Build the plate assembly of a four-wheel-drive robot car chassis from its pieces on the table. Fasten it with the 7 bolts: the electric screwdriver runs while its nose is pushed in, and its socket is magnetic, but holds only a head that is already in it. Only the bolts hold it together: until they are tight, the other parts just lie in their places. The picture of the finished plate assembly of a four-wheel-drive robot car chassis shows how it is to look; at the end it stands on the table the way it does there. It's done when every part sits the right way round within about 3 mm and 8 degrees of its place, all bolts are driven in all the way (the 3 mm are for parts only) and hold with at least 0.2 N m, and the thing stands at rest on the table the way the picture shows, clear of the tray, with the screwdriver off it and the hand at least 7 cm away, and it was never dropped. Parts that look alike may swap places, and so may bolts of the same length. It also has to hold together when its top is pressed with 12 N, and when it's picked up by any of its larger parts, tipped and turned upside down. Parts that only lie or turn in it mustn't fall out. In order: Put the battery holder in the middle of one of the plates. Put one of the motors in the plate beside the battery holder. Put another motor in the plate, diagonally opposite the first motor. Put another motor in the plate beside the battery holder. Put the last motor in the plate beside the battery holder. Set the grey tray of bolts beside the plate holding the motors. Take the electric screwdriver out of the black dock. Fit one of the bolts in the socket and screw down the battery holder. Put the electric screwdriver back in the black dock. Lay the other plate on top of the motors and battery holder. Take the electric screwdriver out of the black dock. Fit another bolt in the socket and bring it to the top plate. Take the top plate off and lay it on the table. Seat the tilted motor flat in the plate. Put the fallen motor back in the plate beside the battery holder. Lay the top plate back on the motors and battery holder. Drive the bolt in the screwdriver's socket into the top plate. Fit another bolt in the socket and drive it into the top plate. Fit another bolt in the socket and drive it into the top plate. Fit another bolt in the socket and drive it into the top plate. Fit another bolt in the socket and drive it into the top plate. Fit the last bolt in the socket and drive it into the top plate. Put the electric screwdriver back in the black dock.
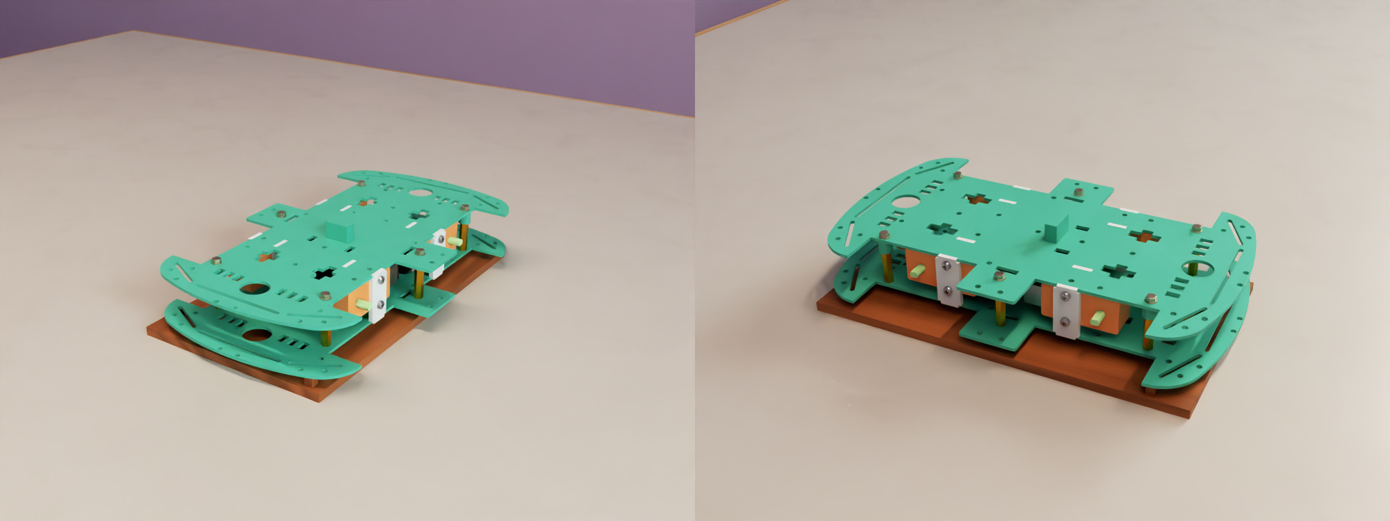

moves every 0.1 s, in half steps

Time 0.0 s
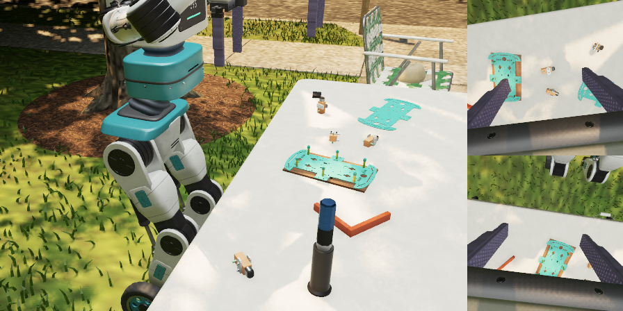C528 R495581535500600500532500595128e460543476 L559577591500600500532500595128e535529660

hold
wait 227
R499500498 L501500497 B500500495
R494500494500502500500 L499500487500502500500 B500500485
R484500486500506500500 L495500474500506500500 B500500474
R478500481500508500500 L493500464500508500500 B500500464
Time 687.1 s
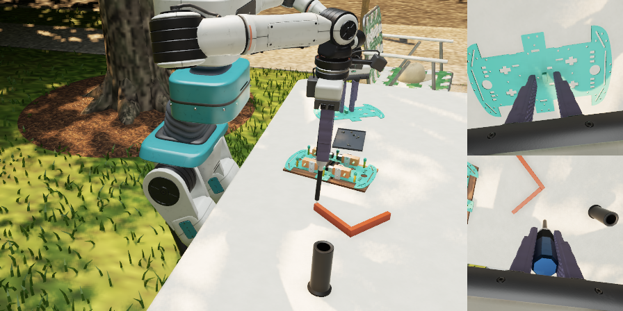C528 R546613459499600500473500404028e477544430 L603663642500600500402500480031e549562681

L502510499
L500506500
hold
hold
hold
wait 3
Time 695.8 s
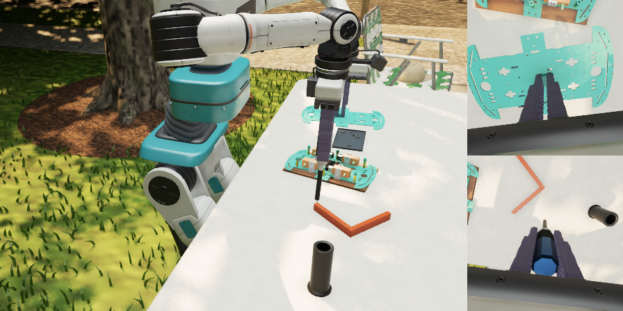C528 R546613459499600500473500404028e477543430 L581640577499600500403499524007e573552646

L471498414499514498500e522494417
L471500414498516501500
L471502414498518501500
L471506414497518499500
L471512421499518498500
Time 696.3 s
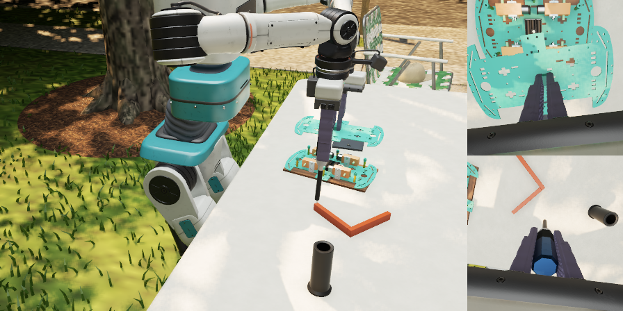C528 R546613459499600500473500404028e477543430 L572640550499600500409499541007e578552622

L476516432499518498500
L482520450497514499500
L489522469498510501500
L496518486
L500512496
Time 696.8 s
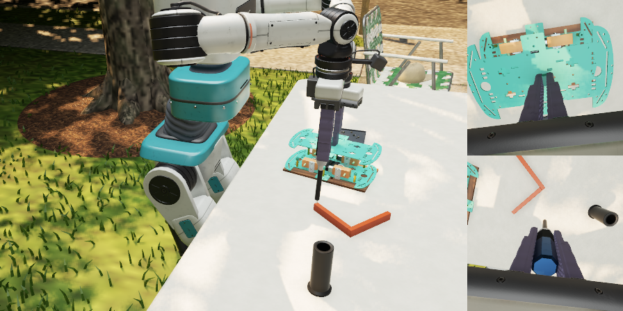C528 R546613459499600500473500404028e477543430 L568646538499600500414499551007e577557609

L500506500
hold
hold
hold
hold
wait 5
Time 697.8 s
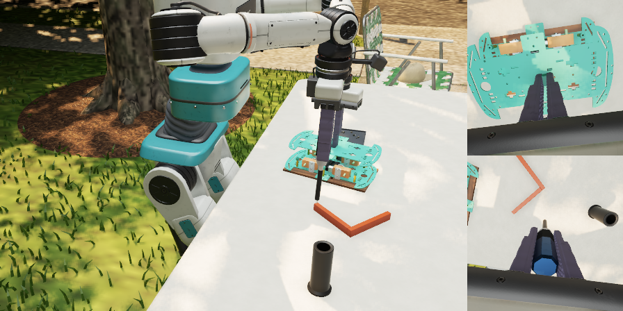C528 R546613459499600500473500404028e477543430 L568647538500600500414500551007e577557609

hold
hold
hold
hold
hold
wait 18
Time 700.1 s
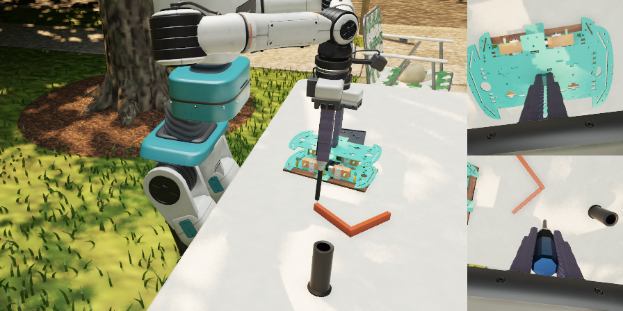C528 R546613459499600500473500404028e477543430 L568647538500600500414500551007e577557609

hold
hold
hold
hold
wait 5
L499500498
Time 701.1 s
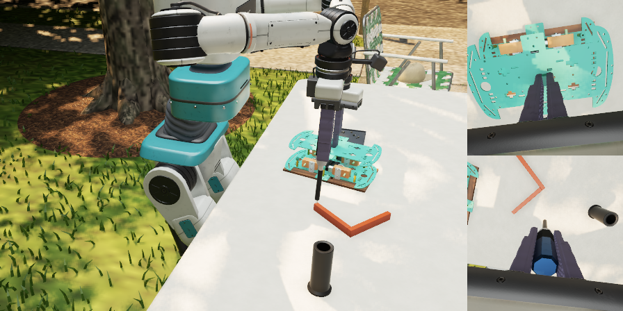C528 R546613459499600500473500404028e477543430 L568647538500600500414500551007e577557609

L497504495
L494510490
L492516484
L492516484
L495514489499502498500
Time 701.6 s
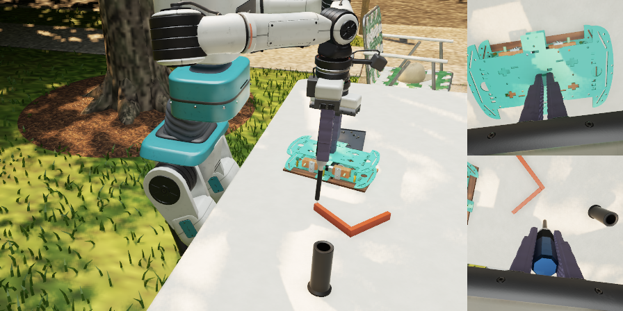C528 R546613459499600500473500404028e477543430 L566650534500600500414500551007e577559606

L498512494
L501512497500500500500
L501510497
L499506498
L497502499500500500515
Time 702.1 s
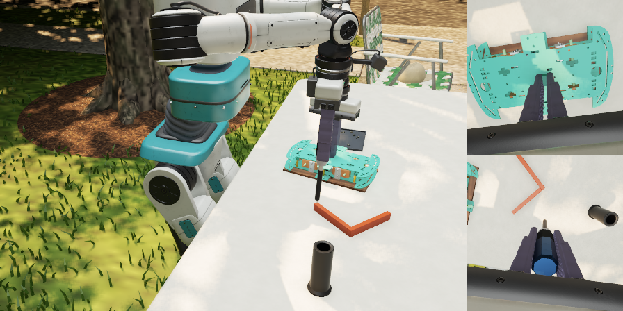C528 R546613459499600500473500404028e477543429 L566653534500600500414500551007e577561604

L498500501500500500506
L500500500
hold
L500502500
L499504498
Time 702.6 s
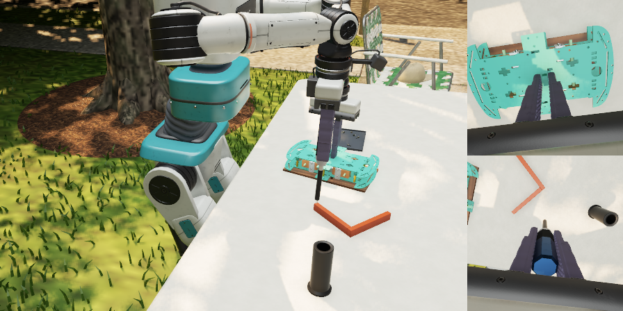C528 R546613459499600500473500404028e477543430 L566653534500600500414500551013e577561604

L499506498
hold
hold
hold
hold
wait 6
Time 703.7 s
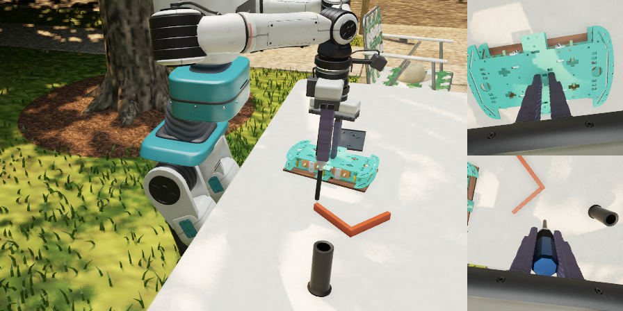C528 R546613459500600500473500404028e477543430 L566653534500600500414500551013e577561604

hold
hold
hold
hold
hold
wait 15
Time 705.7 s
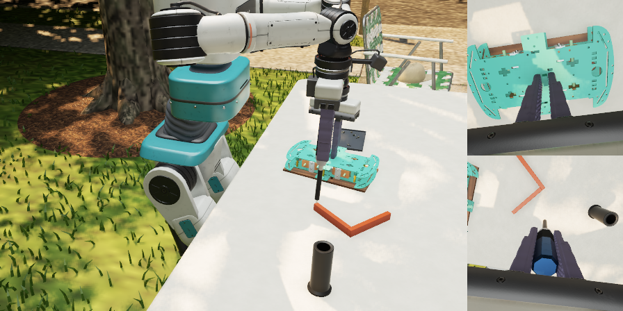C528 R546613459500600500473500404028e477543430 L566653534500600500414500551013e577561604

hold
hold
hold
hold
hold
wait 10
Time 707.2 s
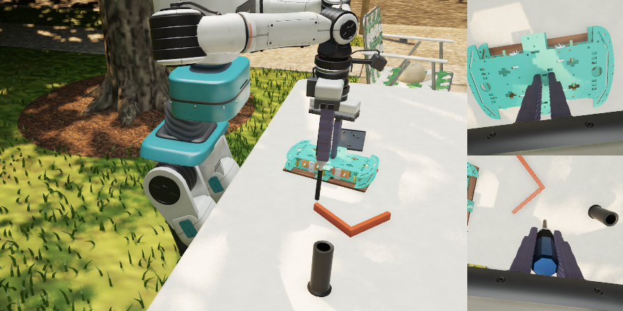C528 R546613459500600500473500404028e477543430 L566653533500600500414500551013e577561604

hold
hold
hold
hold
hold
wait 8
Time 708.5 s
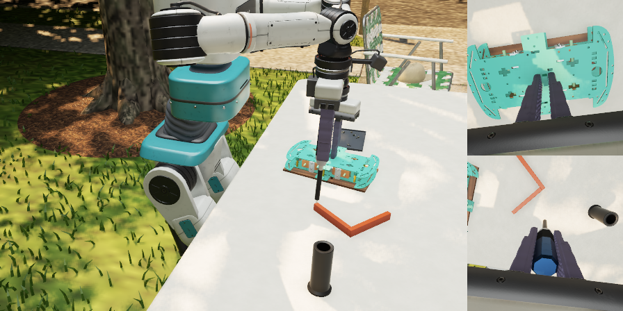C528 R546613459500600500473500404028e477543430 L566653533500600500414500551013e577561604

L498502501
L498498501500500500497
L497496499
hold
L497500502
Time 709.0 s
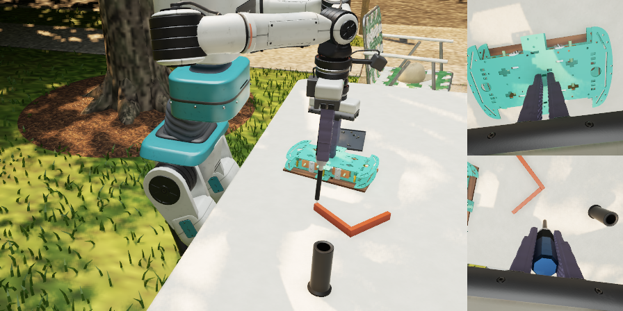C528 R546613459499600500473500404028e477543430 L566653533500600500414500551009e577561604

L494500506
L499500506
L506500501
L503500501
L496500505e500492500
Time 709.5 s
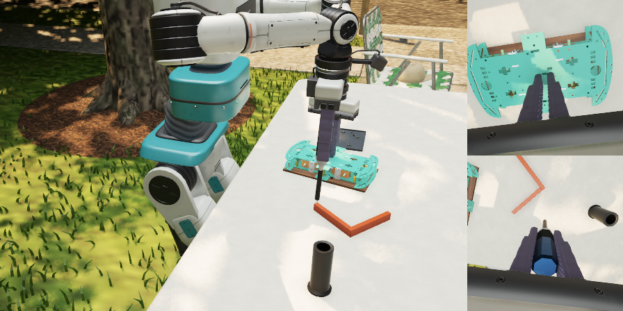C528 R546613459499600500473500404028e477543430 L566653534500600500414500551009e577561605

L497500502
L503502498
L501502497
L496500500
L497500499
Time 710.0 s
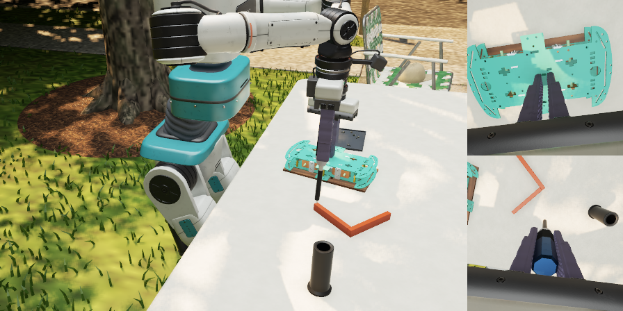C528 R546613459499600500473500404028e477542429 L565653534500600500414500551009e577560604

L504500495
L501500494
L494500499
L496500500
L504500500
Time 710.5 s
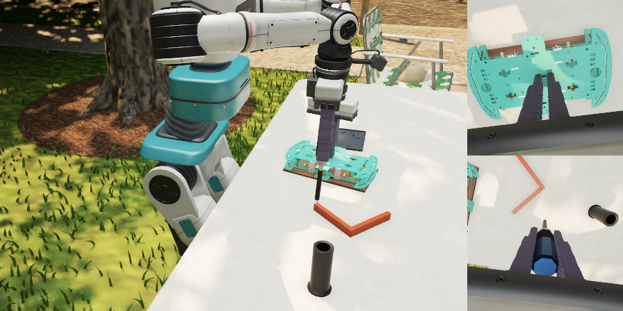C528 R546613459500600500473500404028e477542429 L565653534500600500414500551009e577560604

L506500501
L499500506
hold
L501500502
L502504499
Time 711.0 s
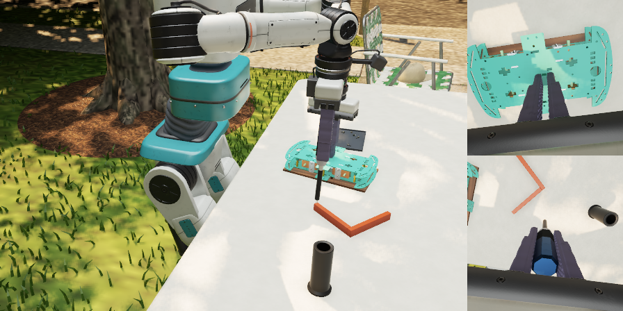C528 R546613459500600500473500404028e477542429 L565653534500600500414500551009e577560604

L502508499
L500508500
L500504500
hold
hold
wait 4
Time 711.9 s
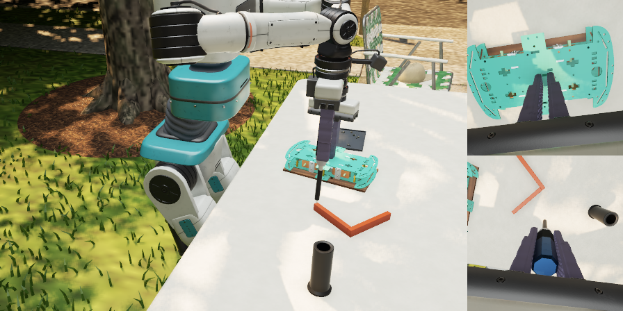C528 R546613459500600500473500404028e477542429 L566654534500600500414500551009e577561604

hold
hold
hold
hold
hold
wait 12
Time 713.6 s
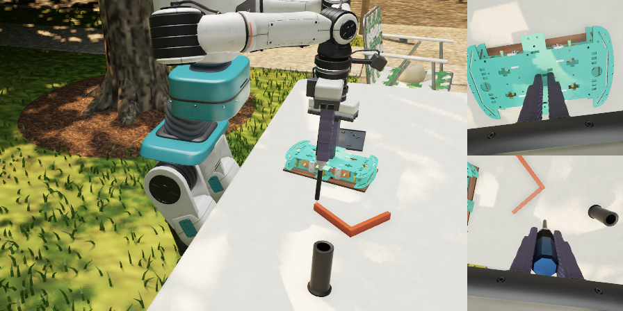C528 R546613459500600500473500404028e477542429 L566654534500600500414500551009e577561604

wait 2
L500504500500500500508
L500500500
L500496500
L500488500
L500478500
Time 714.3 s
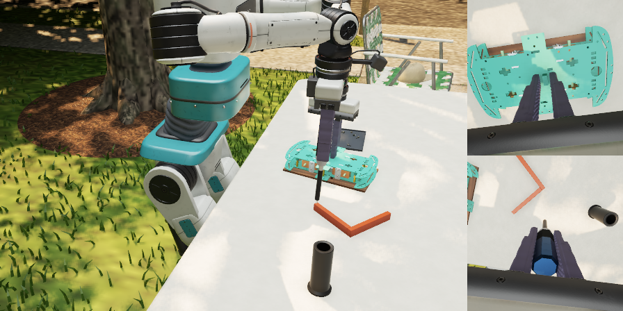C528 R546613459499600500473500404028e477542429 L566652534500600500414500551017e577560604

L500468500
L502460499
L502454499
L500454500
L500462500
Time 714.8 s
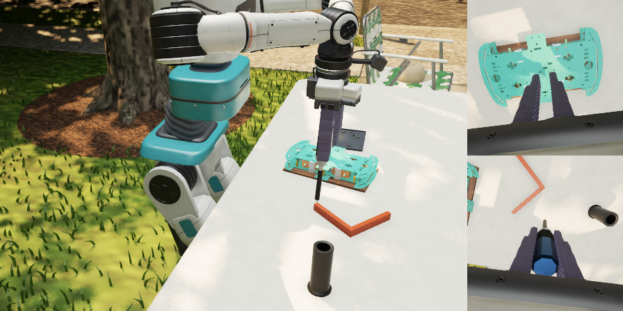C528 R546613459499600500473500404028e477542429 L566641534500600500414500551017e577554606

L499474503
hold
L498496501
hold
L500500500
hold
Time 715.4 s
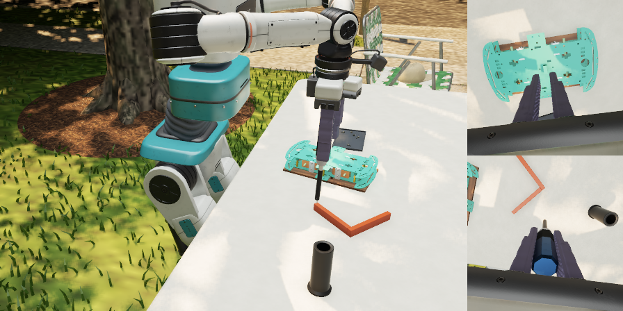C528 R546613459499600500473500404028e477542429 L566638534500600500414500551017e577552606

hold
hold
hold
hold
hold
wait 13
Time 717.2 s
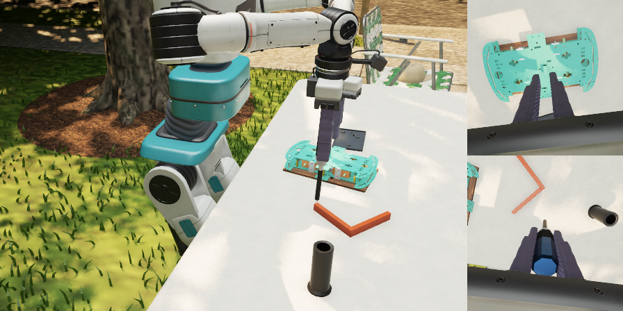C528 R546613459499600500473500404028e477542429 L566638534500600500414500551017e577552606

hold
hold
hold
hold
hold
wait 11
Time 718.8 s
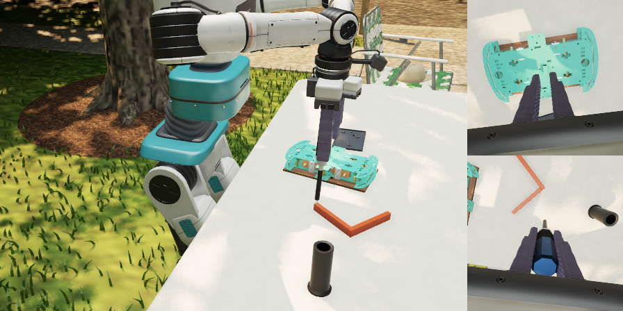C528 R546613459499600500473500404028e477542429 L566638534500600500414500551017e577552606

hold
hold
hold
hold
hold
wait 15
